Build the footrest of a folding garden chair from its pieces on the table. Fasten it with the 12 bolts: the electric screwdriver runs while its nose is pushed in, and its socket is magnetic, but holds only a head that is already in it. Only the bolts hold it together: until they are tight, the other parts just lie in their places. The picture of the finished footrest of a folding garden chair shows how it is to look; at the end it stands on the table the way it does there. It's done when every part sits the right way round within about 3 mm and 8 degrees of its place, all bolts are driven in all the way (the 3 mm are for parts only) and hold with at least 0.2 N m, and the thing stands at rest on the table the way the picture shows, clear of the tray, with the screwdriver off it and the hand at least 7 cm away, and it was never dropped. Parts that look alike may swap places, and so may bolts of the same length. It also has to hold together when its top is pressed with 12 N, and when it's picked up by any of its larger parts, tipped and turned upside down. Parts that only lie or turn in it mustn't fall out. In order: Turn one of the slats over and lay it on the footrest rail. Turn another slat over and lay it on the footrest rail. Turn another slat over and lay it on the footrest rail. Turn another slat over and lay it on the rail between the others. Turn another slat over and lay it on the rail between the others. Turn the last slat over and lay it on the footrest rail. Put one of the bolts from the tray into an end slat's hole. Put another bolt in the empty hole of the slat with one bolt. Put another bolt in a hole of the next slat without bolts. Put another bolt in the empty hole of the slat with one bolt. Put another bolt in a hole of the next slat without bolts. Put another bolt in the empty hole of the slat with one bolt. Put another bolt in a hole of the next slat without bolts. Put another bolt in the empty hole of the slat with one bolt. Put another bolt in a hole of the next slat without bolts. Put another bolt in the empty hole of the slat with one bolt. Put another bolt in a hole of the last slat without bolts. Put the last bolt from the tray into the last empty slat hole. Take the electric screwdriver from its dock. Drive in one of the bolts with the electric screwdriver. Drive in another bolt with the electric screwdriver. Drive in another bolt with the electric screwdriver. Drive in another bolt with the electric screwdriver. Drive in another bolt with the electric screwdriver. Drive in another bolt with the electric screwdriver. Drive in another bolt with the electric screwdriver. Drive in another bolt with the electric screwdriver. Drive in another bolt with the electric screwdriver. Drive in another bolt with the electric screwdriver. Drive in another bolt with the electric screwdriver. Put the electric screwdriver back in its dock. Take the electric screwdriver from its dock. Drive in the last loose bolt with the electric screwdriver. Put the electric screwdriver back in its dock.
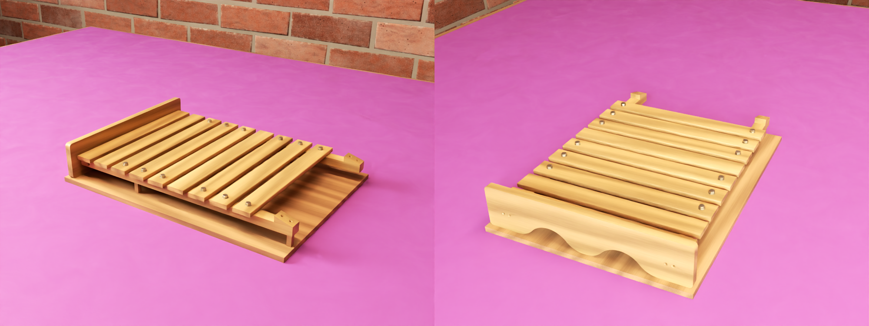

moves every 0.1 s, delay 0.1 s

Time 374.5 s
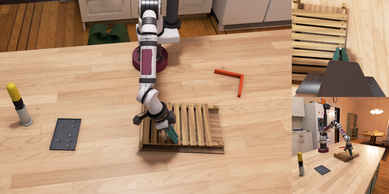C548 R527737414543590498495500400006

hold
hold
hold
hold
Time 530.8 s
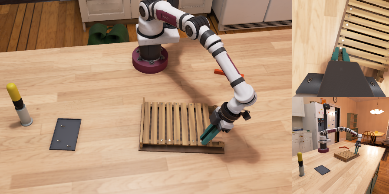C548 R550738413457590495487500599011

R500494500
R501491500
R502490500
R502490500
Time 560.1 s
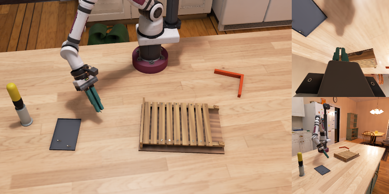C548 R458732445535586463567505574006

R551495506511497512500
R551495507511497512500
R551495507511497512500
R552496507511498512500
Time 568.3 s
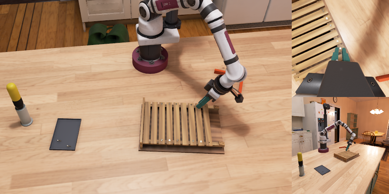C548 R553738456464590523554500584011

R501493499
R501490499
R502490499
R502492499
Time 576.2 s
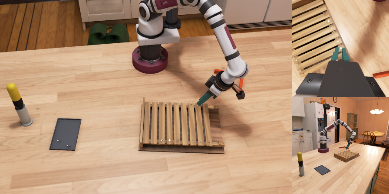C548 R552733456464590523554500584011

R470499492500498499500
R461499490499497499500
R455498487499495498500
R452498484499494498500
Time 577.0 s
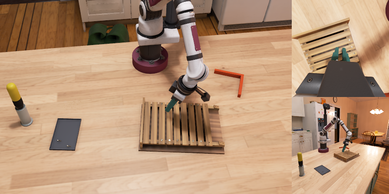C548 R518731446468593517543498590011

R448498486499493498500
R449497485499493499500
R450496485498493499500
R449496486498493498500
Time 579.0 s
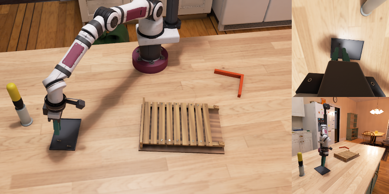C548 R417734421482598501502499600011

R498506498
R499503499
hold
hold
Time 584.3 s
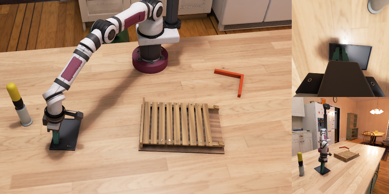C548 R414747421481598501505500600007

hold
R500500500500500500506
R500500500500500500506
hold
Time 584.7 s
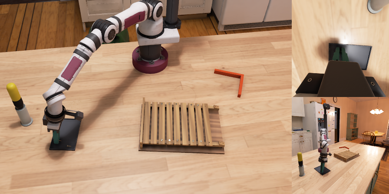C548 R414748421481598501505500600006

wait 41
R500497500
R500493500500501500500
R500489500500504500500
R501488501500507500500
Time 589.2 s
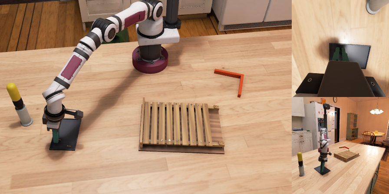C548 R414745421481598501506500600006

R504491502500511500500
R507494502500514500500
R509495502500517500500
R511497502500518500500
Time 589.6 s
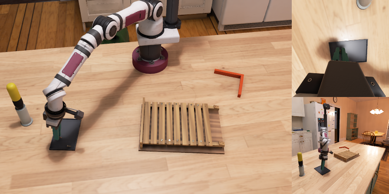C548 R416742422482598504524500597006

R511500503500518500500
R512501503501519500500
R512500503501519499500
R512500503500518499500
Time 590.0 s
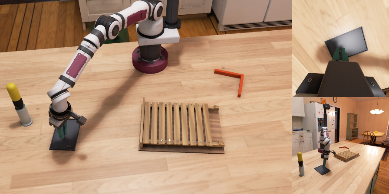C548 R422741423484598510550500586006

R511501503500516500500
R509503502500514500500
R506506502500512500500
R504508502500509500500
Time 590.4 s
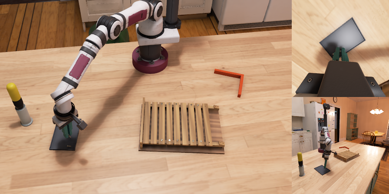C548 R426742424487598513569500572006

R502510501500505500500
R501511500
R500508499
R500504499500500500514
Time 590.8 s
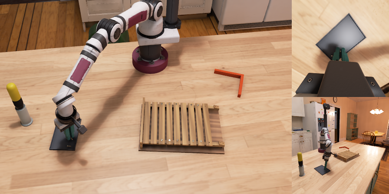C548 R427747424487598514574500567006

R500502500500500500505
hold
hold
hold
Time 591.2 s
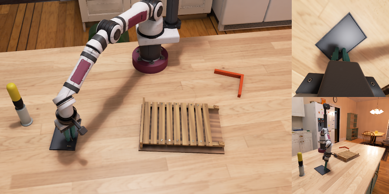C548 R427747424487598514574500567011

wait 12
R500497500
R500493500
R500491500497500498500
R499490500494500495500
R499491500492500493500
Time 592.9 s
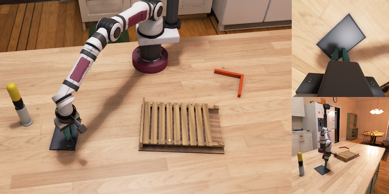C548 R427745424489599512574500567011

R499493501491500491500
R499495502489500489500
R498496503488500488500
R497496503487500488500
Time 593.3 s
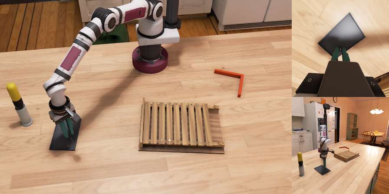C548 R427742424501600498574500567011

R497496504487500488500
R497496504487500488500
R497497504487500488500
R496497504487500488500
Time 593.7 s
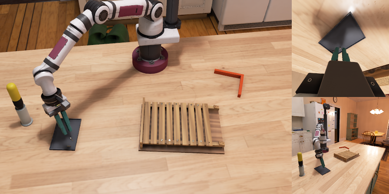C548 R425740426519596479574501567011

R496496505488500488500
R496496505488500489500
R496497504488500489500
R496498503490500490500
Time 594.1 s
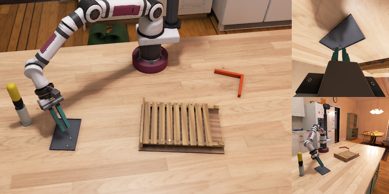C548 R424738428534586461574501567011

R497499502492500492500
R499502501493500494500
R500504500494500495500
R502505499
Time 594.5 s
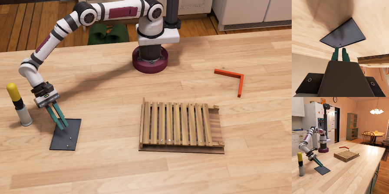C548 R423738429544575451574501567011

R501505499499500499500
R501503499
hold
hold
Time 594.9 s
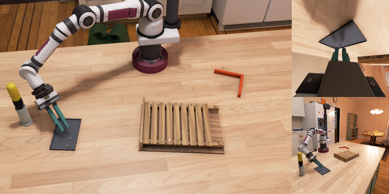C548 R423740428546572448574500567011

hold
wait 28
R501501499499500499500
R502501497498500498500
R504503495496501496500
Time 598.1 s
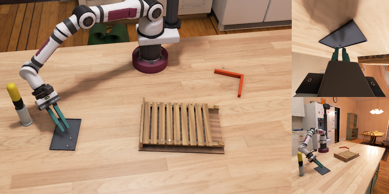C548 R424740428547571448574500567011

R507505493494501495500
R508506491494501494500
R508507490494501494500
R507508492495501496500
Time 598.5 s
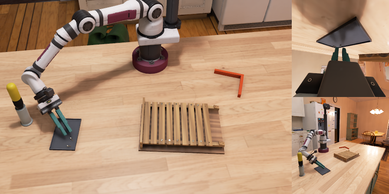C548 R426742424552563442575500566011

R505508494497500498500
R503507496498500499500
R502506499499500499497
R501503500
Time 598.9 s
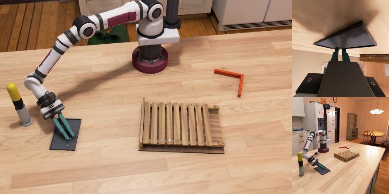C548 R428746422553559439575500566011

R500501500500500500497
hold
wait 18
R500499500
R501495500
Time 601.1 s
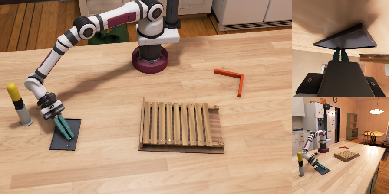C548 R428746422554558439575500566006

R502488500
R505481499501499502500
R512477499501498503500
R521475499501497505500
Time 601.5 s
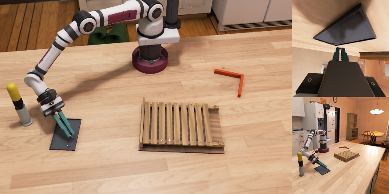C548 R430740422553560440575501566006

R530476498502494508500
R539481498504491510500
R544486499504490513500
R545488500504489514500
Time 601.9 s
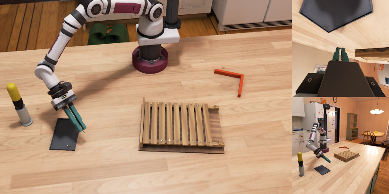C548 R444731421549569446568508573006

R545490499505489514500
R545492499505489515500
R546493499505489515500
R544493498505489514500
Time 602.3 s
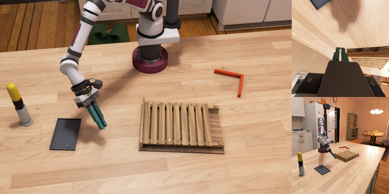C548 R464727420539582458553517583006

R543494498505489514500
R544494498504489514500
R544494497504489514500
R543496497504489515500
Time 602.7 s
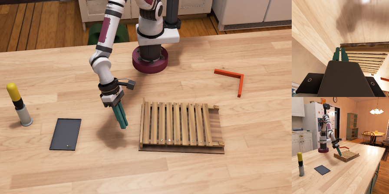C548 R483724419525592469535521591006

R543497497504490514500
R543497497505490514500
R543496498505490514500
R543497498504490514500
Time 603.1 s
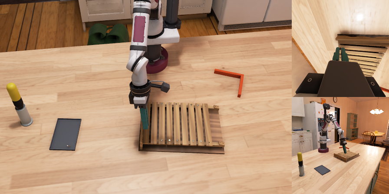C548 R502723418507597479515520597006

R544498498504489514500
R544499497504489514500
R545500497504490514500
R545501497504490514500
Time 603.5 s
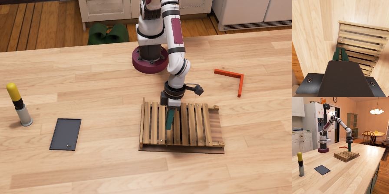C548 R521722416488598485495515599006

R545501497504490514500
R545502496504490514500
R544504495503490513500
R542507495503492510500
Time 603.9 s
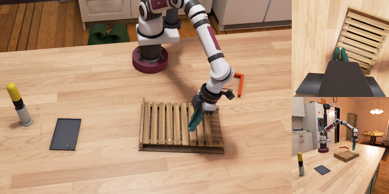C548 R541722415468594488478505597006

R537511496502494507500
R530516497501496504500
R521519498500498502500
R512520498
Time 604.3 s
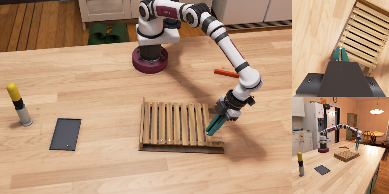C548 R555728413459590488471499596006

R506518498
R502513498
R500507499
hold
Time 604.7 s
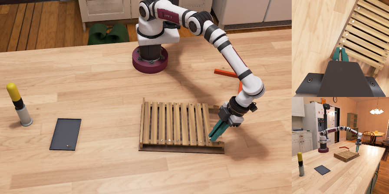C548 R558734413459590488470500596006

hold
hold
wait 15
R500503500
R500505500
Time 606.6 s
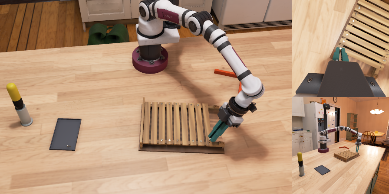C548 R558734412459590487470500596006

R500505500
R500504500
hold
hold
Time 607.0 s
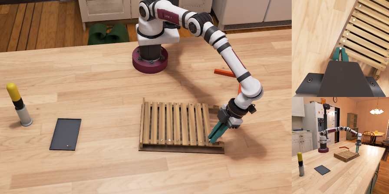C548 R558737413459590488470500596006

R500500500
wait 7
R500501500
hold
hold
hold
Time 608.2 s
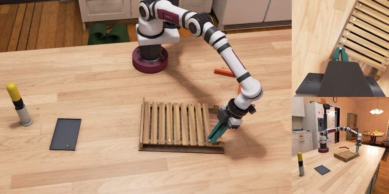C548 R558737413459590487470500596006

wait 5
R500501500
R500503500
R500503500
hold
hold
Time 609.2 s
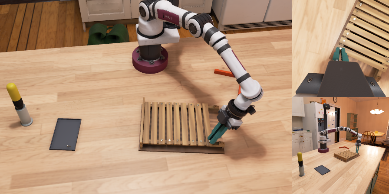C548 R558738413459590487470500596006

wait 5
R500500500500500500505
hold
hold
hold
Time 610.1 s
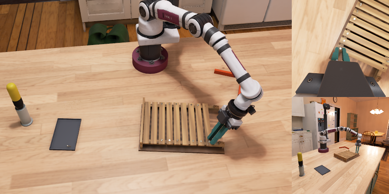C548 R558738413459590487470500596011

hold
R500498500
R500496500
R501493500
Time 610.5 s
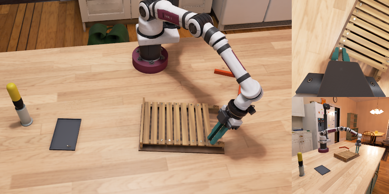C548 R558738413459590487470500596011

R501490500
R502490501
R502492501
R501495500
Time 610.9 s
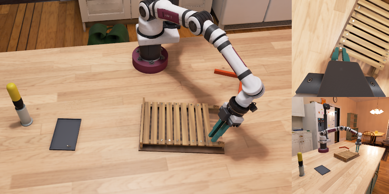C548 R558734413459590487470500596011

hold
hold
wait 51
R498500500
R494500500
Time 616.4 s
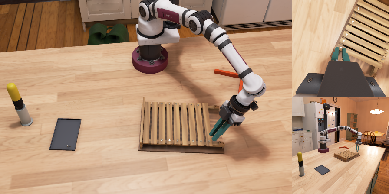C548 R558733413459590487470500596011

R487499500
R478499500501501500500
R469499500501501499500
R459498501502502498500
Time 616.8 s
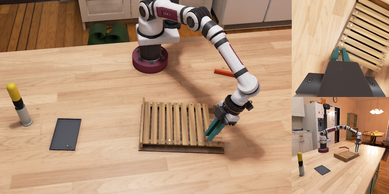C548 R553732413459591488471500596011

R453497502503504498500
R449498502503505498500
R447498502503504497500
R446498501503504497500
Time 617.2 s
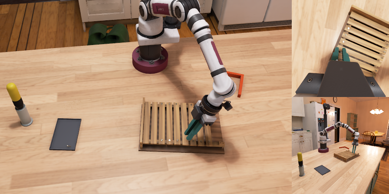C548 R533732414463592493475498597011

R446497501503505497500
R447496501502505497500
R447497501502504497500
R447497500502504498500
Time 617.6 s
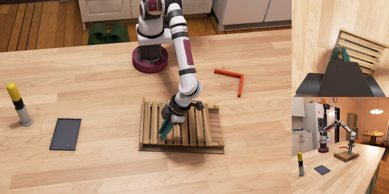C548 R510731414468595498482496598011

R447496498501505498500
R448496498500505497500
R447497498500504497500
R447498497500504498500
